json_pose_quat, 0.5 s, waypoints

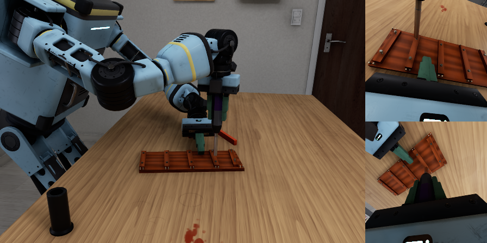R 579 -219 159, 1 0 -100, 98 -20 0, 30. L 533 -165 23, 17 -85 -50, -98 -19 -1, 0. Base. Camera 581 -1079 431, -11 94 -32, 99 12 1
{"right": {"position": [0.579, -0.219, 0.159], "rotation": [0.000, 0.776, 0.631, 0.003], "gripper": 0.030}, "left": {"position": [0.533, -0.165, 0.023], "rotation": [0.316, 0.667, -0.551, 0.389], "gripper": 0.000}, "base": [0.000, 0.000, 0.000]}

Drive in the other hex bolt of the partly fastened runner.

{"right": {"position": [0.571, -0.158, 0.166], "rotation": [-0.002, 0.775, 0.632, 0.004], "gripper": 0.000}, "left": {"position": [0.531, -0.163, 0.007], "rotation": [0.309, 0.674, -0.556, 0.374]}}
